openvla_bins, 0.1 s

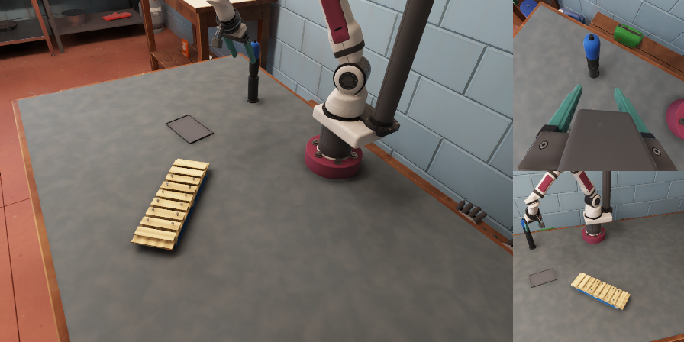R -42 -375 1148, 24 37 90, 83 40 -38, 62. Camera 685, 4 -75 -66

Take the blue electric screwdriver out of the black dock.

132 120 137 130 128 125 198
